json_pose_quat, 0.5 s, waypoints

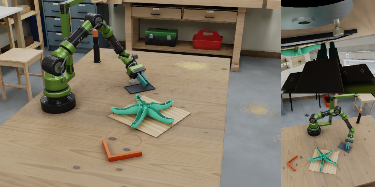R 374 306 29, 72 -48 -50, 55 83 0, 10. Camera 788 -1380 809, -23 87 -44, 97 25 -1
{"arm": {"position": [0.374, 0.306, 0.029], "rotation": [0.478, 0.250, 0.830, -0.144], "gripper": 0.010}}

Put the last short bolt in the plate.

{"arm": {"position": [0.374, 0.306, 0.020]}}
